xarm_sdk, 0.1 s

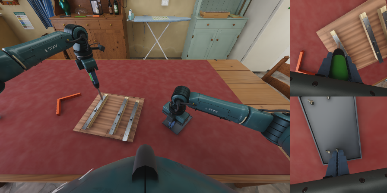R 417 -136 15, 1 0 -100, -70 -71 -1, 2. L 573 256 184, 0 -1 -100, -80 -60 0, 30. Base. Head 0 45. Camera 110 0 523, 71 0 -71, 0 -100 0
right.set_servo_cartesian([417.2, -135.9, 15.0, -179.6, -0.2, -44.7])
right.set_gripper_position(14)
left.set_servo_cartesian([573.4, 255.9, 184.2, 179.7, -0.4, -53.2])
left.set_gripper_position(232)
base.move(0.0, 0.0, 0.0)
head.move(0.0, 44.9)

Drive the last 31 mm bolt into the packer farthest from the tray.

right.set_servo_cartesian([417.1, -136.0, 12.0, -179.6, -0.2, -44.7])
right.set_gripper_position(0)
left.set_servo_cartesian([573.5, 256.0, 184.6, 179.7, -0.4, -53.2])
left.set_gripper_position(1)
head.move(0.2, 44.9)
